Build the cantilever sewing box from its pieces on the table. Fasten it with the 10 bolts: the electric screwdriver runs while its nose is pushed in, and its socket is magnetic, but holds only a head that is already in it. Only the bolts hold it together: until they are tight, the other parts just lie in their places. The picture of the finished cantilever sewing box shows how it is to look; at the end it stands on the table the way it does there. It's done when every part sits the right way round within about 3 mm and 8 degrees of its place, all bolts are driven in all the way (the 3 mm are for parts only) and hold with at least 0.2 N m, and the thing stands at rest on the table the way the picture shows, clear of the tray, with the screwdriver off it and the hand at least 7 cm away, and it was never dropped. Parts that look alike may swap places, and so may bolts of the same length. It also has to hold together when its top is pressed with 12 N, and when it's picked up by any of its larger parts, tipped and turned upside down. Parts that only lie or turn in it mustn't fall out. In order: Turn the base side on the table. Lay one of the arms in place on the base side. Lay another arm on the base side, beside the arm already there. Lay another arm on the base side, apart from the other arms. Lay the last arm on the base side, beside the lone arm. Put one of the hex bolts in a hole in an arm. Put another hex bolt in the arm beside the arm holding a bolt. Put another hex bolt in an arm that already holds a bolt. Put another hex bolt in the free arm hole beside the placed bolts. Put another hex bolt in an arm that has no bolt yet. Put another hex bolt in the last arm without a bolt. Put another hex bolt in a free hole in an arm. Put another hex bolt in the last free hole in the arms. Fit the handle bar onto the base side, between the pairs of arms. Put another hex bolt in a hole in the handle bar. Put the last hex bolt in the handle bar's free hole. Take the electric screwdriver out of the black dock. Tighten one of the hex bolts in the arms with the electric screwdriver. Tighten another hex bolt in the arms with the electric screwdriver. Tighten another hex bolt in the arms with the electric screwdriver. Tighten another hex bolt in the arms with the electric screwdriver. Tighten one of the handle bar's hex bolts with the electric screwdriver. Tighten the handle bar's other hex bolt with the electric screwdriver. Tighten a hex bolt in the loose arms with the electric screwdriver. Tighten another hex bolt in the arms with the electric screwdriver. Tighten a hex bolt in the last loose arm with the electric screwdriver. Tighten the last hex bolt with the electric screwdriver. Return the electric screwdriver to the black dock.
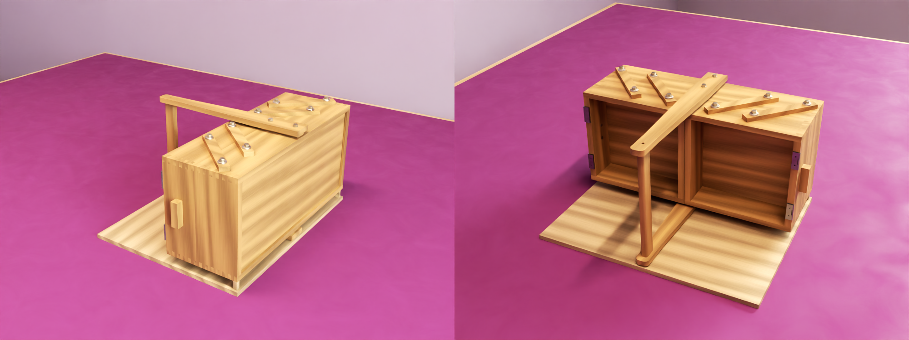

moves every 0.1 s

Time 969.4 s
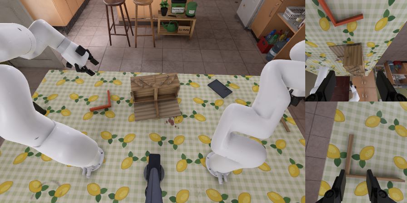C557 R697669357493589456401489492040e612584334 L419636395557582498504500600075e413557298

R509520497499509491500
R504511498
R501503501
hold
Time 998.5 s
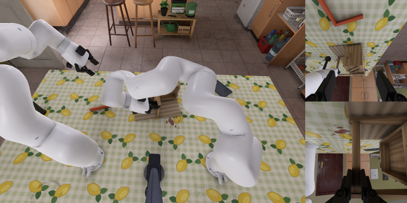C557 R505664353588547512487499599016e533584312 L419636395557582498504500600075e413557298

hold
hold
hold
hold
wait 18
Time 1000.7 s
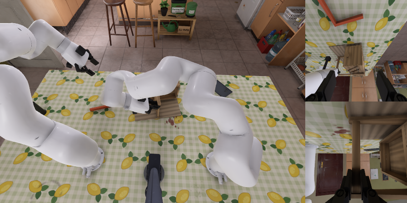C557 R505664353588547512487499599016e533584312 L419636395557582498504500600075e413557298

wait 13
R500500500500500500500
hold
hold
hold
hold
hold
hold
hold
hold
hold
hold
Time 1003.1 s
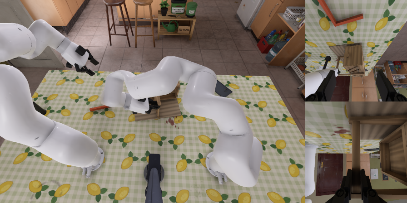C557 R505664353588547512487499599016e533584312 L419636395557582498504500600075e413557298

hold
hold
hold
hold
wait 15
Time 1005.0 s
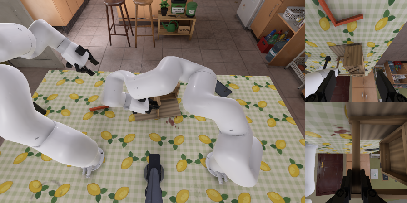C557 R505664353588547512487499599016e533584312 L419636395557582498504500600075e413557298

hold
hold
hold
hold
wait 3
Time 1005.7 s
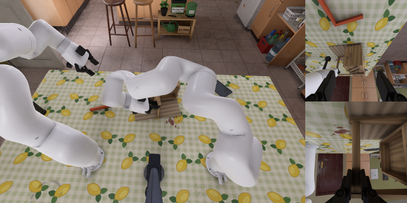C557 R505664353588547512487499599016e533584312 L419636395557582498504500600075e413557298

hold
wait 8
R501501500500499500500
hold
hold
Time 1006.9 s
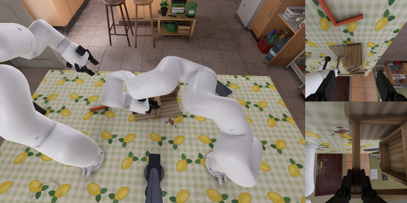C557 R505664353587547513486499599016e533584311 L419636395557582498504500600075e413557298

R500501501499500500500
R500501502
R500501501499500500500
hold
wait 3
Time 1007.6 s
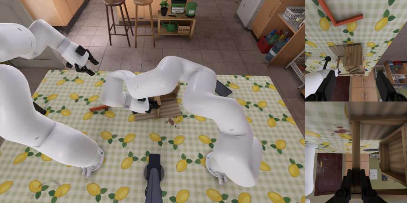C557 R505664354587547512486500599016e533584312 L419636395557582498504500600075e413557298

hold
hold
hold
hold
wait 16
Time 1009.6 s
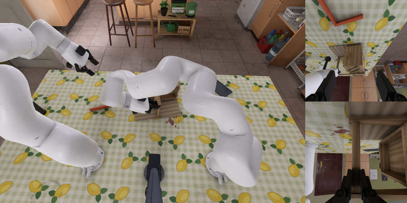C557 R505664354587547512486500599016e533584312 L419636395557582498504500600075e413557298

hold
hold
hold
hold
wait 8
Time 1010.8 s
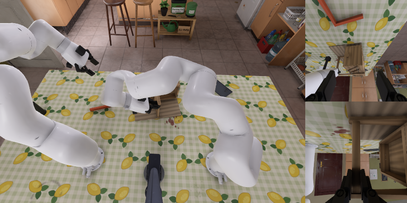C557 R505664354587547512486500599016e533584312 L419636395557582498504500600075e413557298

hold
hold
hold
hold
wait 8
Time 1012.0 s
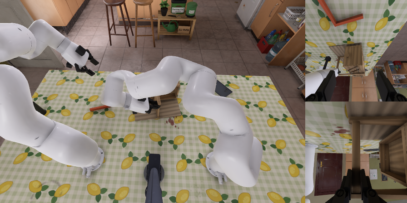C557 R505664354587547512486500599016e533584312 L419636395557582498504500600075e413557298

hold
hold
hold
hold
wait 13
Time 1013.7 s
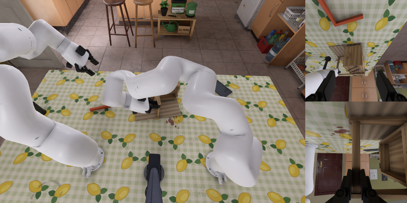C557 R505664354587547512486500599016e533584312 L419636395557582498504500600075e413557298

hold
hold
hold
hold
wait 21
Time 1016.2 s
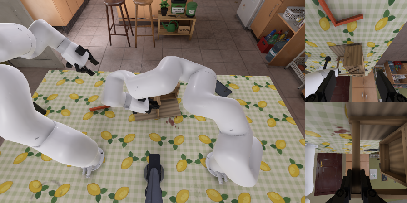C557 R505664354587547512486500599016e533584312 L419636395557582498504500600075e413557298

hold
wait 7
R500501501500500500520
hold
hold
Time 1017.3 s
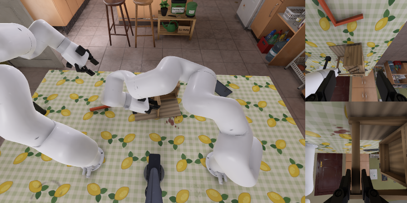C557 R505665354587547512486500599025e533584312 L419636395557582498504500600075e413557298

hold
hold
hold
hold
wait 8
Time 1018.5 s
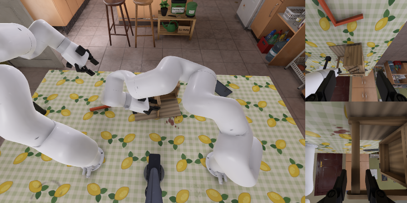C557 R505665354587547512486500599036e533584312 L419636395557582498504500600075e413557298

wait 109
R498498499
R495496499
R486491497501501502500
R479485497503502503500
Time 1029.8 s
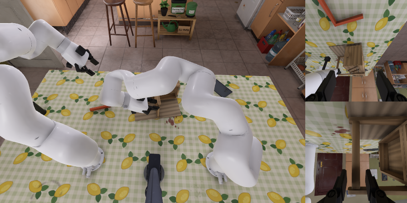C557 R502663353587548512487500599036e532585312 L419636395557582498504500600075e413557298

R473474496506504505500
R475468497508505507487
R485462500509507509500
R499461505510508510500
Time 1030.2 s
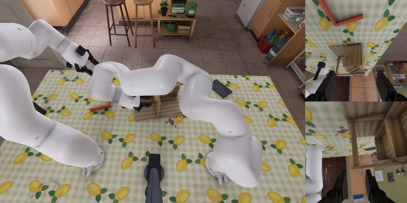C557 R493650352583555511494488599036e531585309 L419636395557582498504500600075e413557298

R519469511511509510500
R533480513510509510500 L500500500
R543488515510509511500
R546495516510509511500
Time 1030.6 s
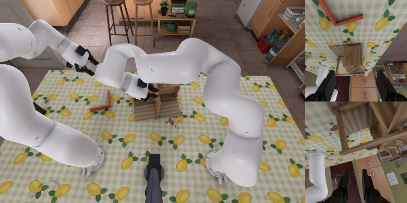C557 R502641357576564510508475597023e546570306 L419636395557582498504500600075e413557298

R547500516509510511500
R550501519509511511500
R548499517508511511500
R548501514508510510500
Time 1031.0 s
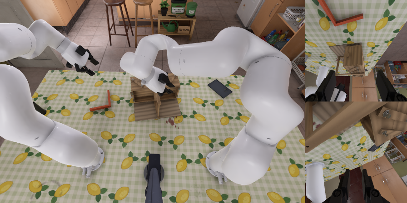C557 R522641364568573509526465590023e563561299 L419636395557582498504500600075e413557298

R548500517508511511500
R547502519508511511500
R546503519507512511500
R547503518507512510500
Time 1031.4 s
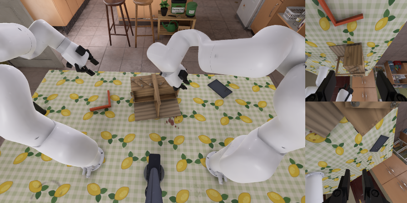C557 R544642372556582508548460578023e576557291 L419636395557582498504500600075e413557298

R547504517507512510500
R547506516506512510500
R547509516506513510500
R544513517506512510500
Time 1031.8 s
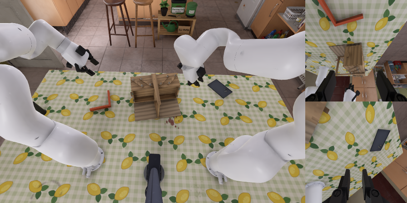C557 R563644378545589506566462565023e584556286 L419636395557582498504500600075e413557298

R547517518505513510500
R546519516504513510500
R547522516504514510500
R546524516504514510500
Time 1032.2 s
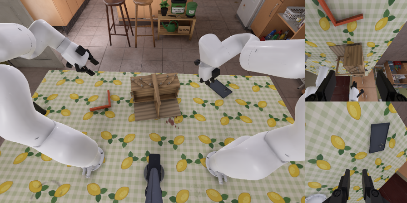C557 R583652386533594504582469548023e586556286 L419636395557582498504500600075e413557298

R543523516504513509500
R544524516503514509500
R543523517503514510500
R543523517502514510500
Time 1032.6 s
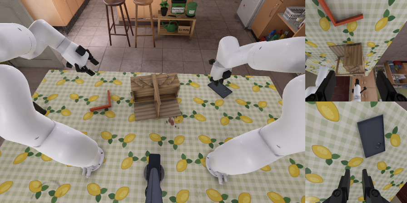C557 R601662392521598502593480529023e585557295 L419636395557582498504500600075e413557298

R541522517502514509500
R539524518502514509500
R538526517501514509500e495513540
R536528514500513508500
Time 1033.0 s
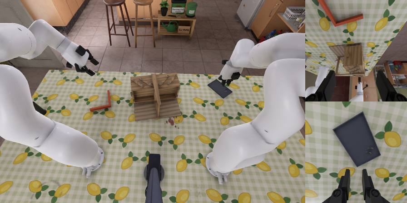C557 R617671399508600501599492509023e584561310 L419636395557582498504500600075e413557298

R530529510500511506500
R522526507501508505500
R512520503500505503500
R505511501
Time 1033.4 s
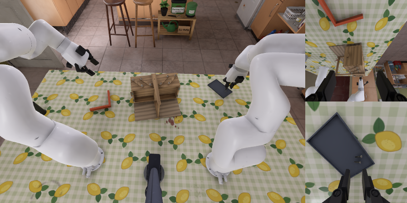C557 R627682402501600500600499497023e585567322 L419636395557582498504500600075e413557298

R501503501501500500500
hold
hold
hold
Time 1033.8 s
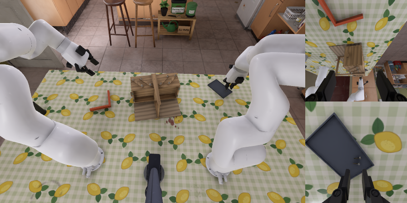C557 R628683402500600500600500496023e585567322 L419636395557582498504500600075e413557298

hold
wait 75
R500501500
R500503500
R500508500
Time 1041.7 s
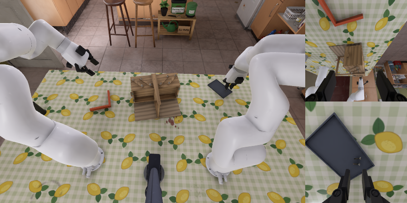C557 R628684402500600500600500496023e585567323 L419636395557582498504500600075e413557298

R501513499
R500516498
R500515499
R500512499
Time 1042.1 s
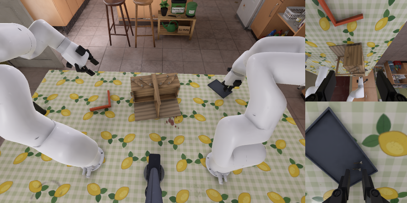C557 R628690402500600500600500496023e585569326 L419636395557582498504500600075e413557298

R500508499
R500506499
R499506500
R500505500
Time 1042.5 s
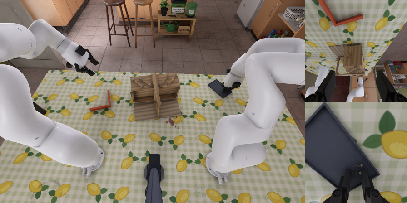C557 R628693401500600500600500496023e585570327 L419636395557582498504500600075e413557298

R500503501
R499502501
R500502500
R501501500
R501502500500500500477
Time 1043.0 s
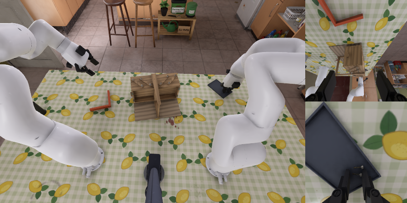C557 R628694402500600500600500496024e585571328 L419636395557582498504500600075e413557298

hold
hold
hold
R501502500
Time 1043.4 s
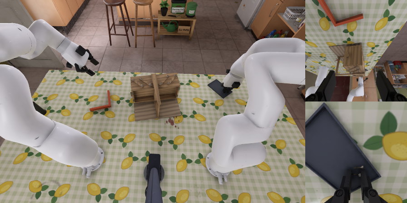C557 R628694402500600500600500496018e585571328 L419636395557582498504500600075e413557298

hold
hold
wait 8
R500501499
R500500499
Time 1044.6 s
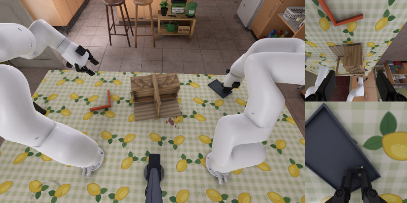C557 R628694402500600500600500496017e585571328 L419636395557582498504500600075e413557298

R498497499
R496494498
R492492499
R490496498
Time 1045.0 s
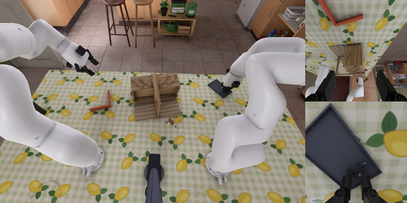C557 R626691401500600500600500496017e585570326 L419636395557582498504500600075e413557298

R489502498
R492504498
R496504499
R498504499
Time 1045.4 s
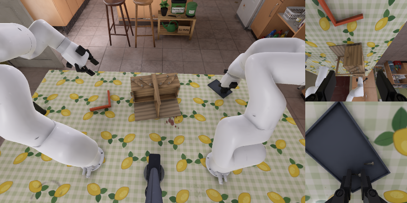C557 R623693400500600500600500496017e584569325 L419636395557582498504500600075e413557298

R500503500
hold
hold
R500500500500500500514
R500501500500500500505
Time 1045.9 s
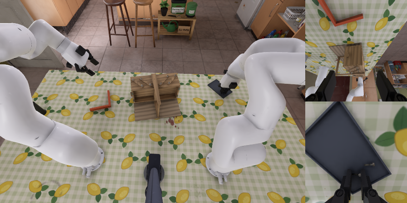C557 R623693400500600500600500496017e584570326 L419636395557582498504500600075e413557298

hold
hold
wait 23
R500500500
R500498500
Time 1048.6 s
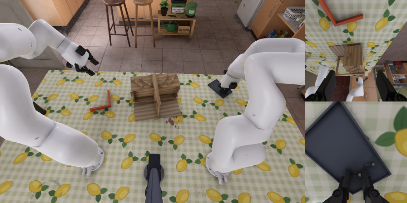C557 R623694400500600500600500496023e584570326 L419636395557582498504500600075e413557298

R500495500500503500500
R501491501500509500500
R501488501500516500500
R501488501500527500500
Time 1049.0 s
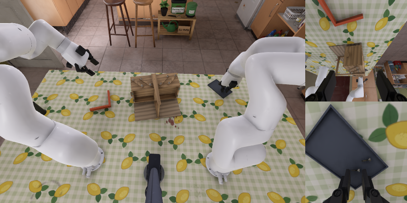C557 R623690401500600500598500479023e583569324 L419636395557582498504500600075e413557298

R501490500500535500500
R501493500500539500500
R501493501500542500489
R501494501500542500500
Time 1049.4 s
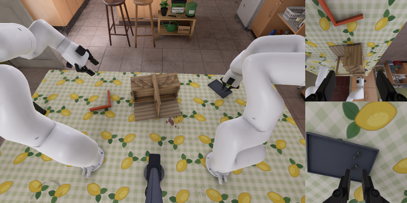C557 R623687400500600500570500429022e581568323 L419636395557582498504500600075e413557298

R500494501500543500500e489501501
R500494501500542500500
R501494501500541500500
R501495501500535500500
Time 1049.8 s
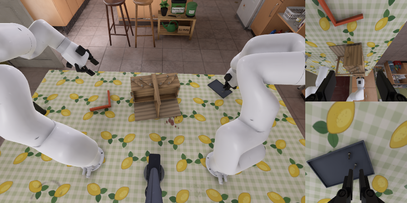C557 R624684401500600501525500403012e577568323 L419636395557582498504500600075e413557298

R500496501500528500500
R500497500499518500500
R500499500499509500500
hold
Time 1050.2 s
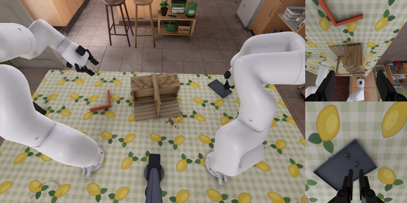C557 R624683401500600500495500400012e575569324 L419636395557582498504500600075e413557298

hold
hold
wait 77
R501500500
R502502500
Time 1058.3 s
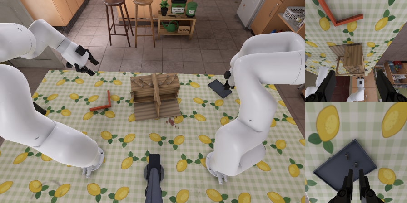C557 R624683401500600500495500400011e575569324 L419636395557582498504500600075e413557298

R504507501
R505512500500499500500
R506515500
R506515500
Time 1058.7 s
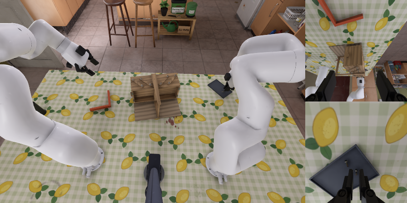C557 R626688401500600500496500400012e576571327 L419636395557582498504500600075e413557298

R504513500
R502508500501499500500
R501507499
R500507499
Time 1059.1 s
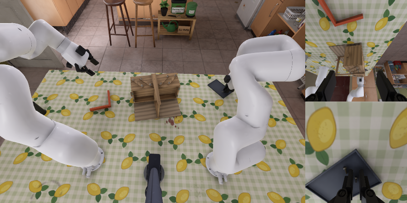C557 R627692401500600500497500400012e576573329 L419636395557582498504500600075e413557298

R499506500
R499504500
R500502500
R500502500
hold
R501502500500500500494
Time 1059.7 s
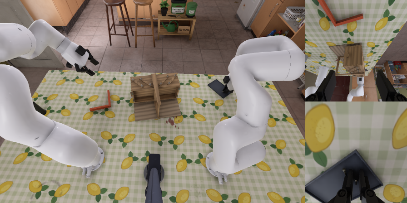C557 R627694401500600500497500400012e576573330 L419636395557582498504500600075e413557298

R501502500500500500494
R501502500500500500494
R500502500500500500490
hold
